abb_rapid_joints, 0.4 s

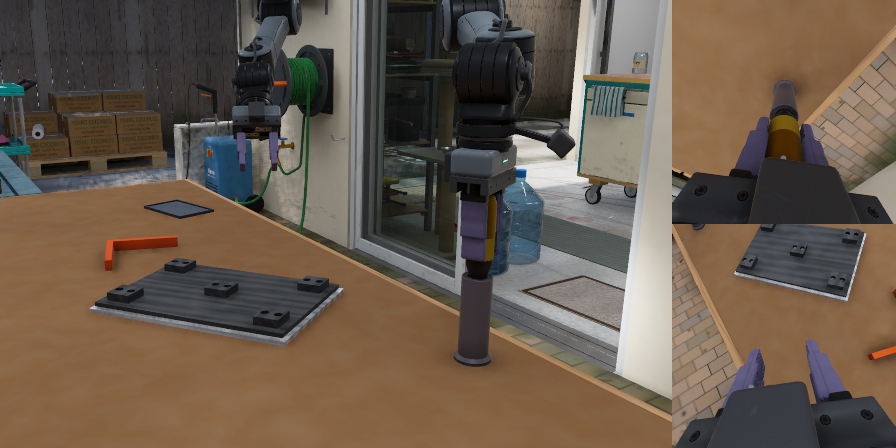R joints -38 16 -25 113 -10 -30 -9, 245 -45 163, 49 49 -72, 71 -71 0, 50. L joints 16 15 32 63 -24 -83 -97, 456 533 153, 0 2 -100, -100 -8 0, 35. Torso joints 648. Base. Camera 1228 896 400, -77 -59 -26, -61 79 1
T_ROB_R: MoveAbsJ [-37.7,15.5,-24.5,112.5,-10.0,-29.7,-9.2], vmax, fine, tool0;
T_ROB_R: g_MoveTo 50.2;
T_ROB_L: MoveAbsJ [16.1,15.0,32.5,62.8,-24.2,-83.3,-96.6], vmax, fine, tool0;
T_ROB_L: g_MoveTo 35.3;
Set_torso [648.3];
Set_base [0.0,0.0,0.0];

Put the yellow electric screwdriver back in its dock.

T_ROB_R: MoveAbsJ [-37.7,15.5,-24.5,112.5,-10.1,-29.7,-9.1], vmax, fine, tool0;
T_ROB_L: MoveAbsJ [16.0,15.1,32.5,62.7,-24.2,-83.1,-96.7], vmax, fine, tool0;
T_ROB_L: g_MoveTo 25.7;
Set_base [0.1,0.1,0.0];
